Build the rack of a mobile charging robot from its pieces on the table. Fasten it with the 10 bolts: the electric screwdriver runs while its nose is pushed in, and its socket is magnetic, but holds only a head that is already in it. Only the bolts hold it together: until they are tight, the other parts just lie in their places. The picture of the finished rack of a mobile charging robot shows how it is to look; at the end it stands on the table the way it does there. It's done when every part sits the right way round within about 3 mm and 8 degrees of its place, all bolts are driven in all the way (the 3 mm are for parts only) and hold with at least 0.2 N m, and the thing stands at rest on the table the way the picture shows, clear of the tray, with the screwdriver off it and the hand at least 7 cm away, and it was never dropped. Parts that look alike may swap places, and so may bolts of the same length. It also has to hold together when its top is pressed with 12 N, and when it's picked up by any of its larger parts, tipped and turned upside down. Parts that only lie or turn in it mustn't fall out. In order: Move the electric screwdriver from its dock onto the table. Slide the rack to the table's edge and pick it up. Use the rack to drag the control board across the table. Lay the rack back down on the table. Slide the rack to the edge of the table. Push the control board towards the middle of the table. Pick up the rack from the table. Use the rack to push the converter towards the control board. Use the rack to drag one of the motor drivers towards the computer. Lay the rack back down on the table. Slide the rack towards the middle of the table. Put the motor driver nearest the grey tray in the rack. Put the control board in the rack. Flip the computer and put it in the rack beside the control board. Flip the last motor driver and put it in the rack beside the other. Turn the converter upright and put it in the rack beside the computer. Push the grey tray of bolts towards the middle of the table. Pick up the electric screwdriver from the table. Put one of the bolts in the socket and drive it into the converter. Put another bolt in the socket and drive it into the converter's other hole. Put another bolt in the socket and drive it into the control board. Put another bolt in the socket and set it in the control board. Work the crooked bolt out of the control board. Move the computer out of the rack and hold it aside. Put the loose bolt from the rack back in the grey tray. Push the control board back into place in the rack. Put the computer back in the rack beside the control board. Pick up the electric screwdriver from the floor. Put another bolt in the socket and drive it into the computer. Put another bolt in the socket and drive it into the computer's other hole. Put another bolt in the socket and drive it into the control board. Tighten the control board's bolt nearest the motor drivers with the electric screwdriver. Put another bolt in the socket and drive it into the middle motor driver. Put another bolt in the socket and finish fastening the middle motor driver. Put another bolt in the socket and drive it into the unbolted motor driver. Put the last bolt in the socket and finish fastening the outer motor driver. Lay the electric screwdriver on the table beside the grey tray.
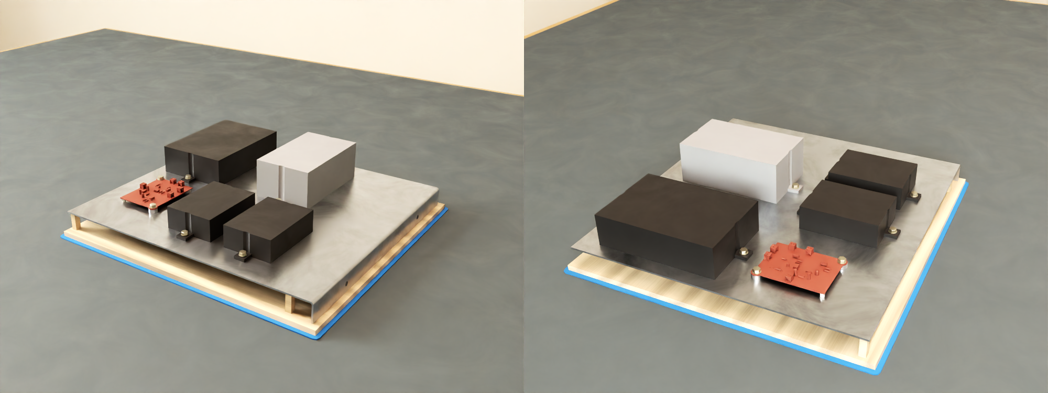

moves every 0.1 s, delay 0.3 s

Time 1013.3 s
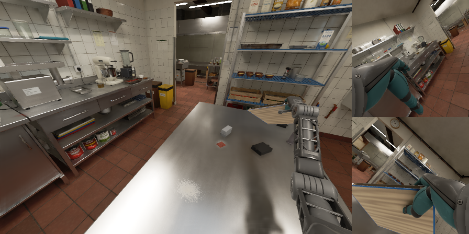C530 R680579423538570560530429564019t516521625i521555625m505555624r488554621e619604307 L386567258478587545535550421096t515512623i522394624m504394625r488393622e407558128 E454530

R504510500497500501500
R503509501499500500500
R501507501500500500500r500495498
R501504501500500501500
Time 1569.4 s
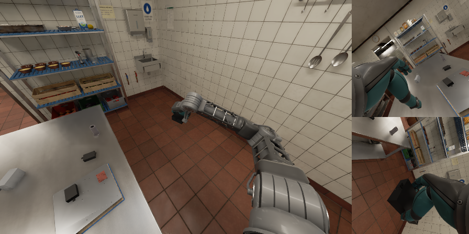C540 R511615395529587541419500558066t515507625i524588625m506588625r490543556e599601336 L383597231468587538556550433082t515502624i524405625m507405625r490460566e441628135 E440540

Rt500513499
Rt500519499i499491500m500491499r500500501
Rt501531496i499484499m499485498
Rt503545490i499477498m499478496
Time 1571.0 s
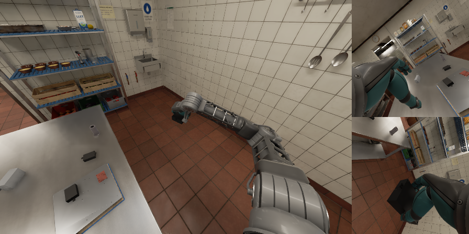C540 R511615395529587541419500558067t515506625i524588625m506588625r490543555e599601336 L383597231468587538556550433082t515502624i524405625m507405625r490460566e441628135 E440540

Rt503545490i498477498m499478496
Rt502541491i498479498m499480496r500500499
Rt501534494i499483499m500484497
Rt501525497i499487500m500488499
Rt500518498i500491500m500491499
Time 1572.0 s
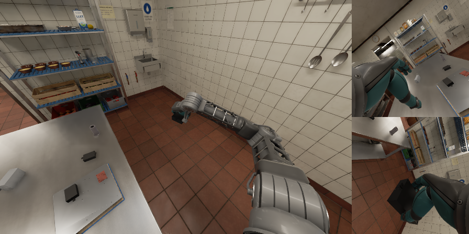C540 R511615395529587541419500558067t515506624i524589625m507589625r490543555e599601336 L383597231468587538556550433082t515502624i524405625m507405625r490460566e441628135 E440540

Rt503547488i498476497m500477495
Rt503545489i498477498
Rt502543490i499478498m500479496
Rt502538493i499481499m499481497r500500499
Rt501530496i499485500m499485498
Rt500522498i499489500m499489499
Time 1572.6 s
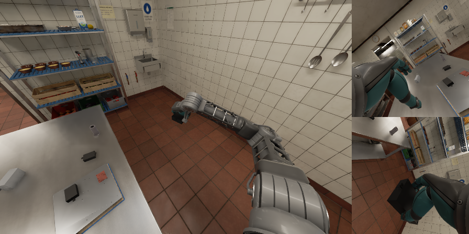C540 R511615395529587541419500558066t515507624i523588625m507588625r490543556e599601336 L383597231468587538556550433082t515502624i524405625m507405625r490460566e441628135 E440540

Rt500516499i499492500m500492499
Rt500514499i499493500m500493499
Rt500520499i499490500m500490499r500500501
Rt501533495i499483499m499484497
Rt503548488i498475497m499476495
Lt500504499i500494498m500497499r500500502
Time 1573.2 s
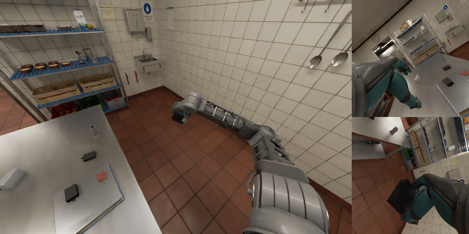C540 R511615395529587541419500558068t515506624i524589625m507589625r490543555e599601336 L383597231468587538556550433082t515502624i524405625m507405625r490460566e441628135 E440540

Lt499515496i499483493m499488496r499500513
Lt500527490i498476489m498476491r497475542
Rr500500499 Lt500528485i497476487m498475489r497438546
Lt500519486i498482488m498478488r498412521
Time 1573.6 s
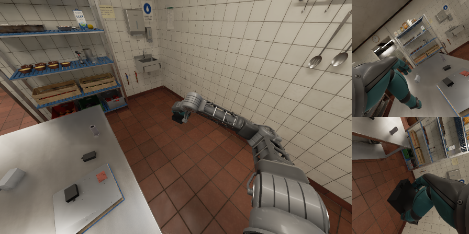C540 R511615395529587541419500558066t515507625i523588625m506588625r490543556e599601336 L383597231468587538556550433087t515504624i524401624m507403625r490460567e441628135 E440540

Lm499487491
Lt500503496i500495496
Lr501491494
hold
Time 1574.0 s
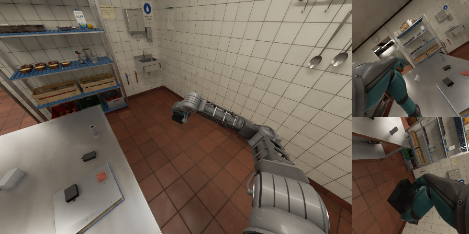C540 R511615395529587541419500558066t515507625i523588625m506588625r490543556e599601336 L383597231468587538556550433096t515535609i521373609m504374612r487387614e441628135 E440540

Rt501538492i499480499m500481497r500501500
Rt500530495i500485499m500486498
Rt500521498i500490500m500490499r500501499
Rt500515499i500493500m500493499
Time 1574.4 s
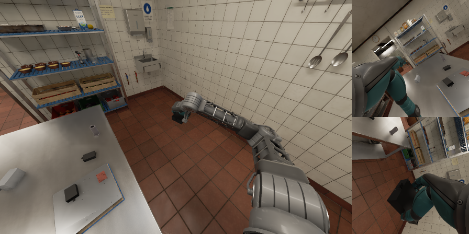C540 R511615395529587541419500558066t515507625i523588625m506588625r490543555e599601336 L383597231468587538556550433096t515536607i521370607m504370608r488369604e441628135 E440540

Rt500512499i499494500m500494499
Rr500499501
Rt500522498i499489500m500489499r500499502
Rt502535494i499482499m499483497
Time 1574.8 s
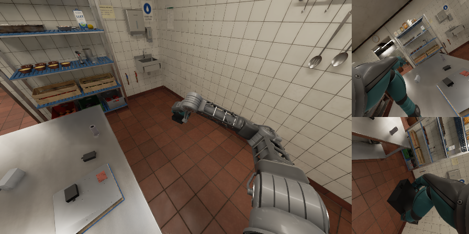C540 R511615395529587541419500558068t515506624i524589625m507589625r490544555e599601336 L383597231468587538556550433096t515536607i521370607m504370608r488369604e441628135 E440540

Rt503544491i499477498m499478496
Rt503543491i498478498m499479496
Rt502541491i498479498
Rt502538493i498481499m500481497r500500499
Rt502533495i499483499m500484498
Rt501527497i499486500m500487499
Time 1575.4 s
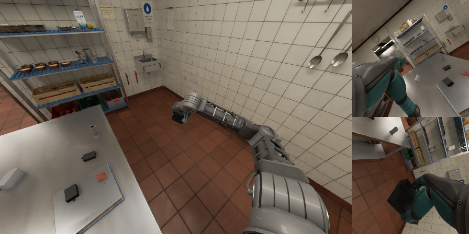C540 R511615395529587541419500558066t515507624i524588625m506588625r490543556e599601336 L383597231468587538556550433096t515536607i521370607m504370608r488369604e441628135 E440540

Rt501522498i499489500m500489499
Rt500519499i499491500m500491499
Rt500518499
Rt501526497i499487499m499487498
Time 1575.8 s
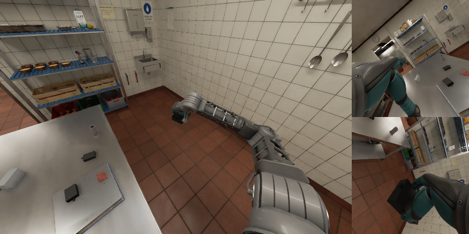C540 R511615395529587541419500558067t515507624i524588625m507589625r490543556e599601336 L383597231468587538556550433096t515536607i521370607m504370608r488369604e441628135 E440540

Rt502538493i499481499m499481497r500500501
Rt503546489i498476498m499477496
Ri498477498
Rt503543490i498478498m499479496
Rt502540492i499480498m500480496r500500499
Rt502533494i499483499m500484497
Rt501526497i499487500m500487498
